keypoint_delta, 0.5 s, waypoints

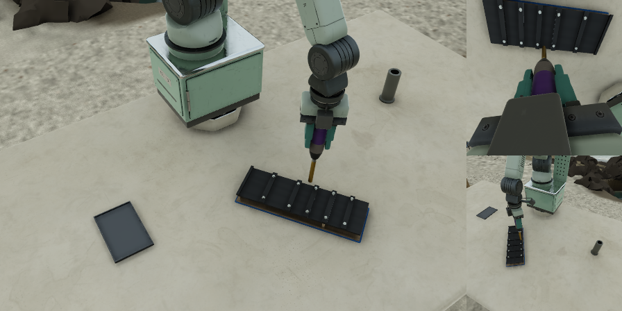R 184 707 727, -1 100 1, -99 -1 11, 33. Camera 898, -1 72 69, 100 1 0

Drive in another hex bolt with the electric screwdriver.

R515514494466500504532501497
